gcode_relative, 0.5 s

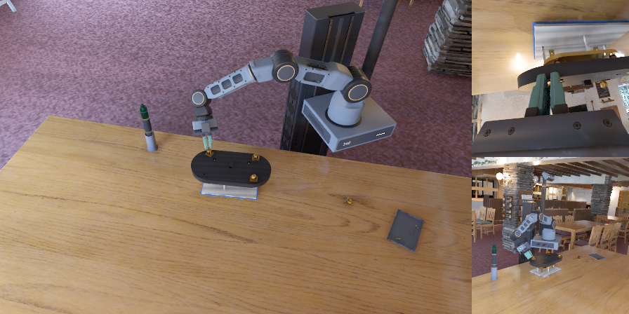R 31 -610 117, 64 -8 -76, 18 98 4, 6. Base. Camera 969 -854 1088, -63 25 -73, 35 94 1

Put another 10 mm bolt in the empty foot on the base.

G91 G1 X-0.4 Y-0.9 Z-5.5 A0.0 B0.0 C0.5 S0.0
